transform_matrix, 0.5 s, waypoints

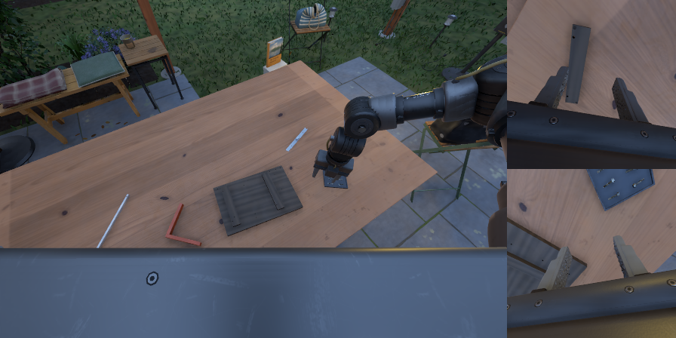R 450 -260 113, 1 -1 -100, -34 -94 1, 59. L 175 821 93, 0 0 -100, 89 -45 0, 62. Base. Head 0 60. Camera 116 0 747, 50 0 -87, 0 -100 0
right matrix: 0.941 -0.339 0.008 0.450 -0.339 -0.941 -0.009 -0.260 0.010 0.006 -1.000 0.113; gripper: 0.059
left matrix: 0.454 0.891 0.000 0.175 0.891 -0.454 -0.002 0.821 -0.002 0.001 -1.000 0.093; gripper: 0.062
base: 0.000 0.000 0.000
head: -0.001 1.048

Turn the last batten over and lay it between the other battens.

right matrix: 0.941 -0.339 0.007 0.449 -0.339 -0.941 -0.009 -0.261 0.010 0.006 -1.000 0.113
left matrix: 0.428 0.904 -0.001 0.162 0.904 -0.428 -0.001 0.843 -0.001 0.000 -1.000 0.095; gripper: 0.064
head: 0.001 1.046
